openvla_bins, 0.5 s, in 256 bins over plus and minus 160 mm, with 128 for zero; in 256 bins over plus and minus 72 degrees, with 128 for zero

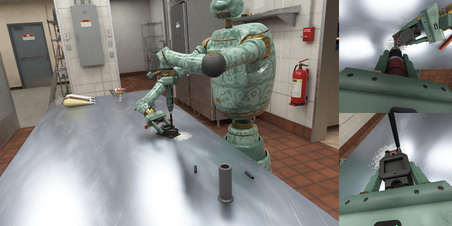R -14 85 1311, 66 58 -47, -70 26 -66, 65. L 0 -60 1214, 7 96 28, 0 -28 96, 34. Base. Camera 480, -8 -96 -28

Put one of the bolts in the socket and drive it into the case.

128 128 128 128 128 128 128 128 130 129 128 128 128 55 128 128 128
